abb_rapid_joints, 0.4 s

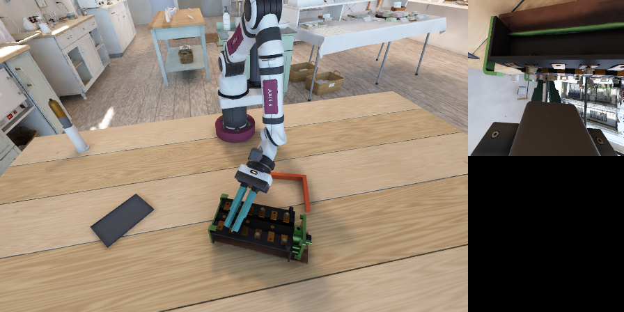R joints -8 48 118 -141 64 -30, 499 -94 96, 67 -59 -45, 66 75 0, 11. Camera 762 -117 539, -74 10 -66, 17 98 -4
MoveAbsJ [-8.4,47.6,118.4,-141.2,63.7,-30.3], vmax, fine, tool0;
g_MoveTo 10.7;

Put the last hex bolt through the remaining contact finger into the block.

MoveAbsJ [-8.4,48.1,118.2,-141.5,64.0,-30.0], vmax, fine, tool0;
g_MoveTo 0.0;
